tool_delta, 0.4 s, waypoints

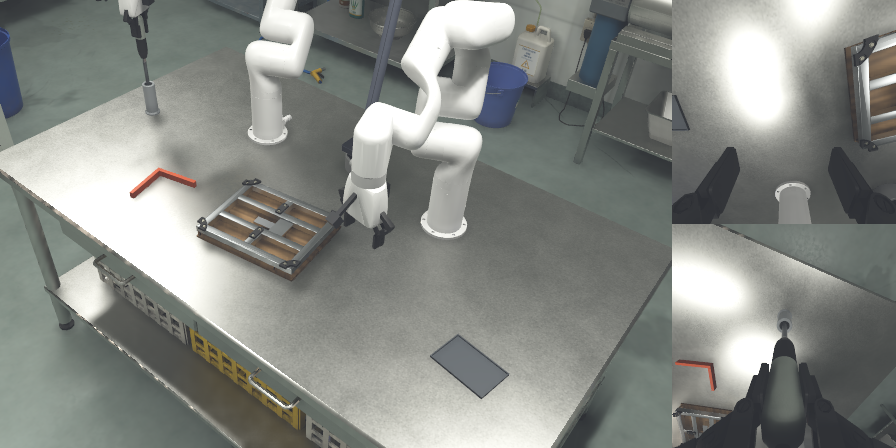R -560 932 1944, -1 100 0, 33 1 95, 31. L 100 1039 1168, 0 100 0, -65 0 76, 89. Camera 1989, 2 66 75, 100 -3 0

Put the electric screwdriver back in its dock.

R499501538500500500469 L500500500
